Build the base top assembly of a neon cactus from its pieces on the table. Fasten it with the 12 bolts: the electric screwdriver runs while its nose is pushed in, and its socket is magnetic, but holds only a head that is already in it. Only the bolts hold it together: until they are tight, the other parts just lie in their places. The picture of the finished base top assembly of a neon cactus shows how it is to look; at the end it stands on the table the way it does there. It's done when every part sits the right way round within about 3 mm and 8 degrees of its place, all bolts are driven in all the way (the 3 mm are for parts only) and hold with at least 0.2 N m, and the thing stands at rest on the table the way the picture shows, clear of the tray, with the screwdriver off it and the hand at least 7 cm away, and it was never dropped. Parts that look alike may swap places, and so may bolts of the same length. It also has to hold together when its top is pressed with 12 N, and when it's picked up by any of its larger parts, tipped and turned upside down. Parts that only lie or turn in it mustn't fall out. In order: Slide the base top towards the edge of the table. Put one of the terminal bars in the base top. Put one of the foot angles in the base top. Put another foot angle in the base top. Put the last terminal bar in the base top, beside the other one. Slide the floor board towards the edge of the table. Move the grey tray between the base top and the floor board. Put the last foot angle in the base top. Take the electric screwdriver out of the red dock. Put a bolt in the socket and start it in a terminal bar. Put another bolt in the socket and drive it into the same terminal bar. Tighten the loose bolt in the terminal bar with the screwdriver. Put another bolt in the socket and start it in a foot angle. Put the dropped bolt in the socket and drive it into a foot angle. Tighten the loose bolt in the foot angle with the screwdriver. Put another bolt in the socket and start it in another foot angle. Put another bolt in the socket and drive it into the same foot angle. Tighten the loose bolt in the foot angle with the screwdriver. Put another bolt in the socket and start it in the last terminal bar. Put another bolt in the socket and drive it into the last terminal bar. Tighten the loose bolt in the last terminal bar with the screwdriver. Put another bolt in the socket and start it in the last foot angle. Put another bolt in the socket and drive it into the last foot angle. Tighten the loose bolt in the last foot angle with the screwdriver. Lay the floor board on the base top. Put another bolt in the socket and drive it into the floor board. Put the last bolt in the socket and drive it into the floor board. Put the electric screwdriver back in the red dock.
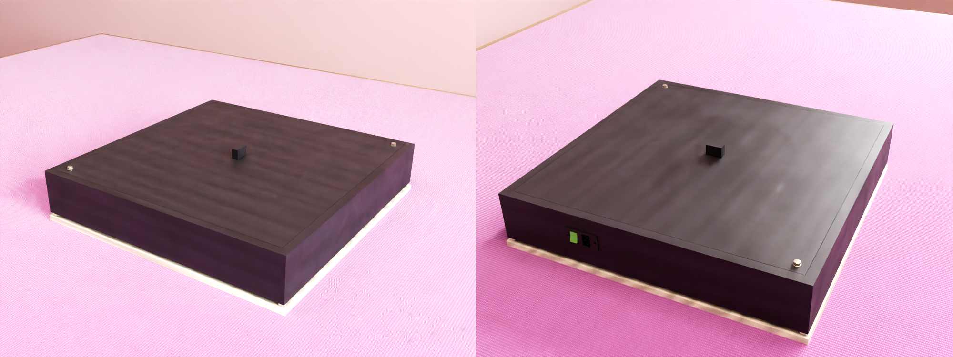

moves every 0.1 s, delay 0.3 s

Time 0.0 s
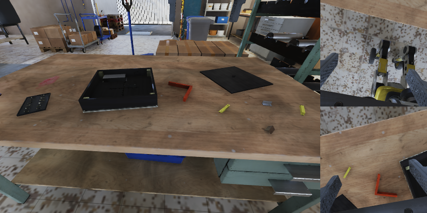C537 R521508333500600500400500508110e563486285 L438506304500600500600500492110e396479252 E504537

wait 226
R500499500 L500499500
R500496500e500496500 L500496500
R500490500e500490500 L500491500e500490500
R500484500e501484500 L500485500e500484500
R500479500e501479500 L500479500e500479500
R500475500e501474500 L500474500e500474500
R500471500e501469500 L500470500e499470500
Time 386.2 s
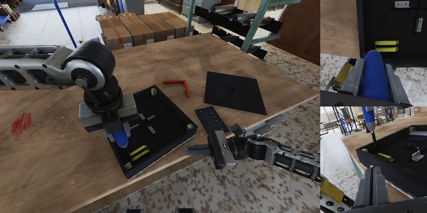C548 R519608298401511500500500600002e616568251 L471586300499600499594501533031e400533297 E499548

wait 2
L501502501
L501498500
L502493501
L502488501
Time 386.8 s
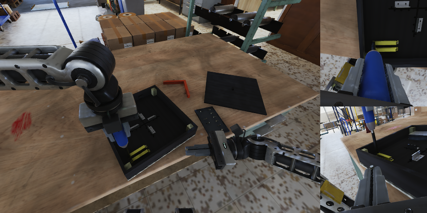C548 R519608298401511500500500600002e616568251 L471586300499600499594501533031e400533297 E499548

L508486505
L515490510
L520495514
L523497517
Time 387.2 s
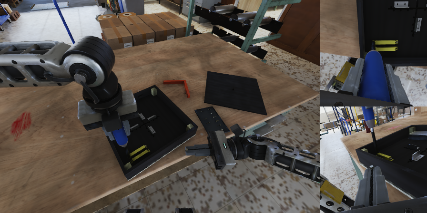C548 R519608298401511500500500600002e617568251 L472582301500600499594500533031e401531298 E499548

L523499516
L521502514
L515504510
L508505505
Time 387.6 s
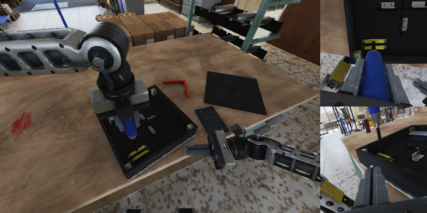C548 R519608298401511500500500600002e617568251 L482581307500600499594501533031e410531303 E499548

L503504502
hold
hold
hold
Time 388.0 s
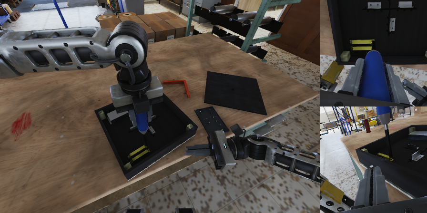C548 R519608298401511500500500600002e616568251 L486583310500600500594500533031e414532305 E499548

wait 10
L499498500
hold
L499498499
L499498498
L499499499
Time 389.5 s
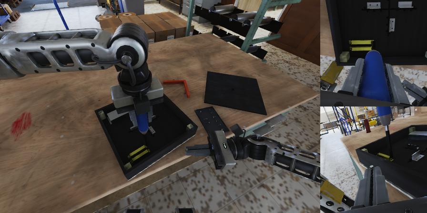C548 R519608298401511500500500600002e617568251 L486583310500600500594500533031e414532305 E499548

hold
hold
hold
hold
hold
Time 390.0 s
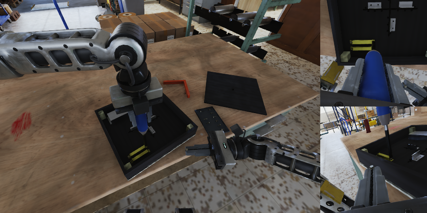C548 R519608298401511500500500600002e616568251 L485583310500600500594500533031e414532305 E499548

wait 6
L500500500
L500502500
L500504500
L500505500
L500505500
hold
hold
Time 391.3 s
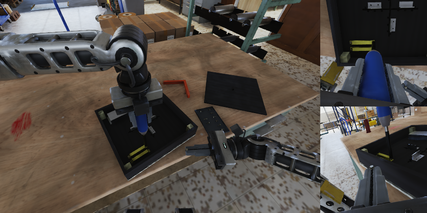C548 R519608298401511500500500600002e616568251 L485584310500600500594500533031e414533305 E499548

hold
hold
L500502500
L500503500
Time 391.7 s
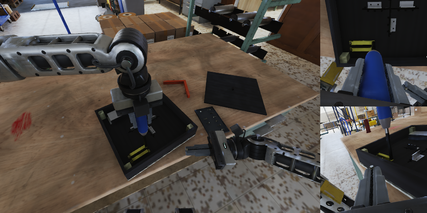C548 R519608298401511500500500600002e616568251 L485585310500600500594500533031e414533305 E499548

L500504500
L500504500
L500504500
hold
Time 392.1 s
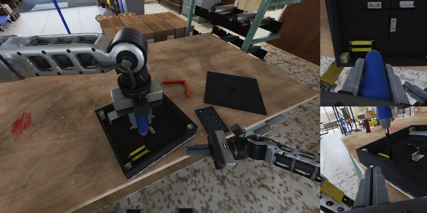C548 R519608298401511500500500600002e616568251 L485585310500600500594500533031e414533305 E499548

L500504500
hold
L500504500
L500504500
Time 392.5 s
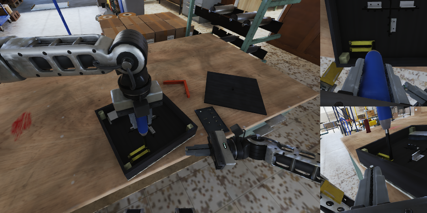C548 R519608298401511500500500600002e616568251 L486585310500600500594500533031e414533305 E499548

hold
L500504500
hold
L500504500
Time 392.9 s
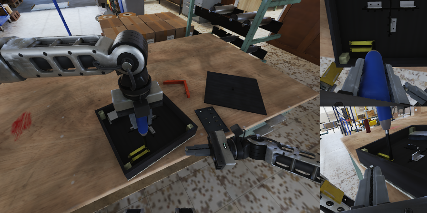C548 R519608298401511500500500600002e616568251 L486586310500600500594500533031e414534305 E499548

hold
L500505500
hold
hold
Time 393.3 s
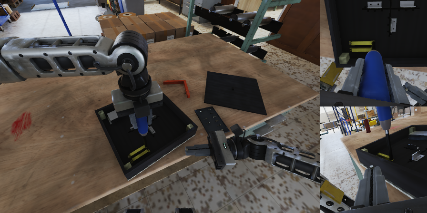C548 R519608298401511500500500600002e616568251 L486586310500600500594500533031e414534305 E499548

hold
hold
hold
hold
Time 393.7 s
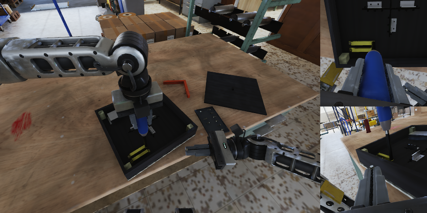C548 R519608298401511500500500600002e616568251 L486586310500600500594500533031e414534305 E499548

hold
hold
hold
hold
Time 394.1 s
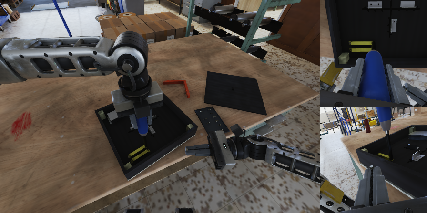C548 R519608298401511500500500600002e616568251 L486586310500600500594500534031e414534305 E499548

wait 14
L500503500
L500500500
L500495500
L500486500
L500474500
L500461500
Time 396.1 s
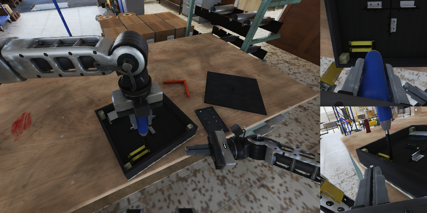C548 R519608298401511500500500600002e616568251 L486585310500600500594500533031e414533305 E499548

L502457499
L507461498
L516469495
L527481491
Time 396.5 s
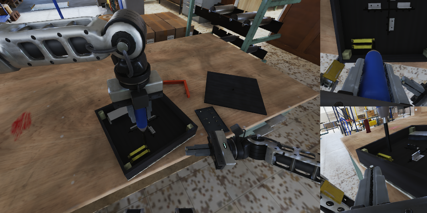C548 R519608298401511500500500600002e617568251 L486573310500600500594500533031e415526305 E499548

L536492488
L541498486
L542500485
L542500485
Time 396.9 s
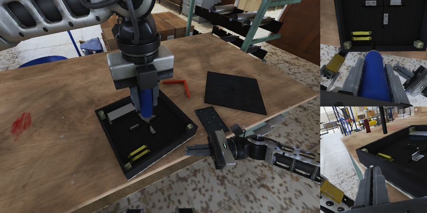C548 R519608298401511500500500600002e617568251 L496562306499600500594501533031e425521308 E499548

L538499486
L528498490
L517498494
L507499497
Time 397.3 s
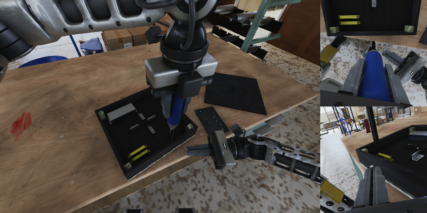C548 R519608298401511500500500600002e616568251 L511563301499600500594501533031e443519309 E499548

hold
hold
hold
hold
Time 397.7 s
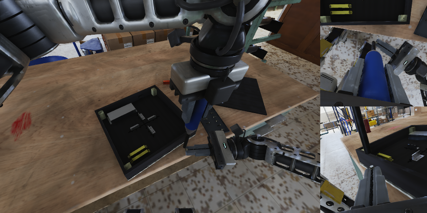C548 R519608298401511500500500600002e616568251 L518562298500600500594500533031e447518309 E499548

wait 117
L501500500
L503502500
L505505501
L506508501
L505508501
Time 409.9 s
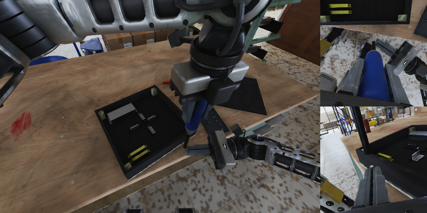C548 R519608298401511500500500600002e617568251 L518563298500600500594500533031e448518309 E499548

L503507500
L502506500
L501505500
L500505500
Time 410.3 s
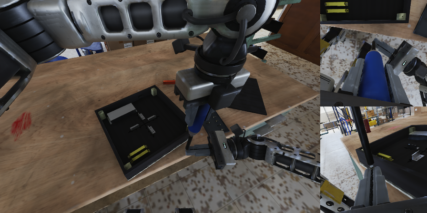C548 R519608298401511500500500600002e616568251 L520567298500600500594500533031e450520309 E499548

L500506499
L499506499
L500505500
hold
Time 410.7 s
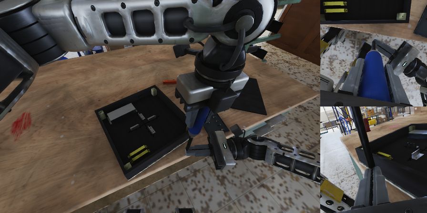C548 R520609298401512500500500600002e617568251 L520568298500600500594500533031e450521309 E499548

R500497500 L500502500
L499500500501500500500
R500497500 L499499500
L499499500
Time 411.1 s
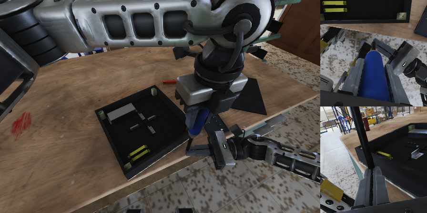C548 R520608298401512500500500600002e617567251 L521568298500600500594500534031e450521309 E499548

hold
hold
hold
hold
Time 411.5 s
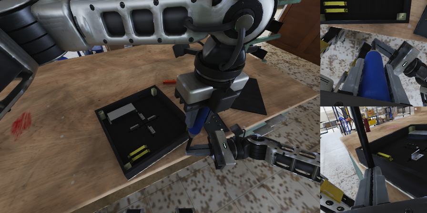C548 R520608298401511500500500600002e617568251 L520567298500600500594500534031e450521309 E499548

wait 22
R500499500500500501514
R500499500500500501508
hold
hold
L500498500
R504501500 L500494501
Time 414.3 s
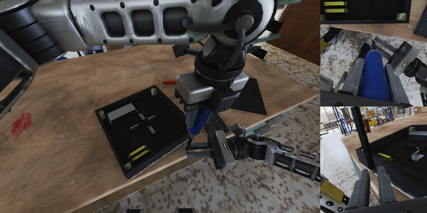C548 R519608298401510500500500600010e616568251 L520568298500600500594500534031e450521309 E499548

R509500500501500499500 L498490502
R516501505502500494500 L491488506
R521502511503499489500 L483488512
R523504520504498481500 L472491519
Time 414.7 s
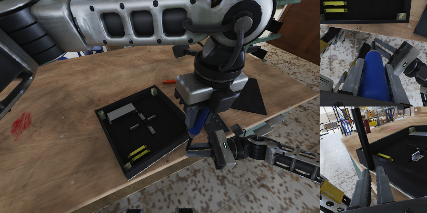C548 R521608298401511500500500600010e617567250 L520566299500600501594500534031e449520309 E499548

R525506527506498474500e507473516 L465496524
R526507531507497470500 L462499527
R527507531507496469500 L462499528
R528507530506496469500 L463499528
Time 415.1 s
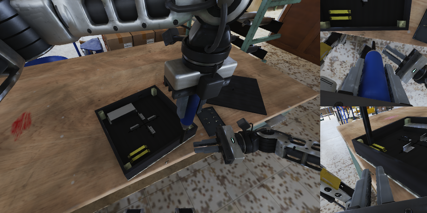C548 R529609304405531499498495600010e620558254 L511563305500600500594500534031e438520309 E499548

R529506529506496469500 L463499527
R530505529505495469500 L462499527
R530505530505494469500 L462498528
R529504531504493469500 L464499528
